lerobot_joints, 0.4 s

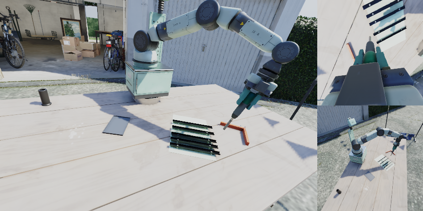R joints -33 61 -12 55 3 78 72, 541 221 208, -14 -22 -97, -72 -65 25, 34. Camera 861 -373 451, -77 43 -47, 43 90 11
{"j1.pos": -32.6, "j2.pos": 61.0, "j3.pos": -11.7, "j4.pos": 54.5, "j5.pos": 2.6, "j6.pos": 78.2, "j7.pos": 72.3, "grip.pos": 36}

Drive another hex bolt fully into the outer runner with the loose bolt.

{"j1.pos": -38.6, "j2.pos": 56.6, "j3.pos": -11.8, "j4.pos": 61.3, "j5.pos": 7.5, "j6.pos": 68.6, "j7.pos": 86.0, "grip.pos": 0}
